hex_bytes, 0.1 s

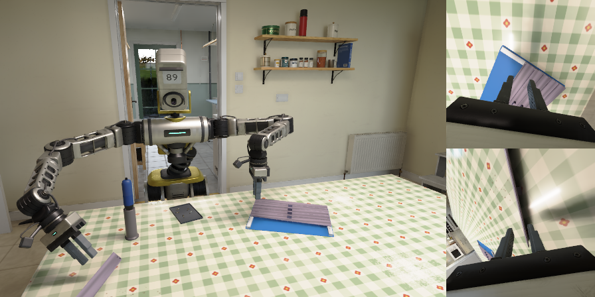R -384 485 663, 63 77 -7, -77 63 9, 30. L 131 443 990, 0 100 0, -8 0 100, 31. Base. Camera 554, 0 25 97, 100 0 0

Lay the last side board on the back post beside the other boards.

807812859824809806BB3800800800800800800B8E800800800
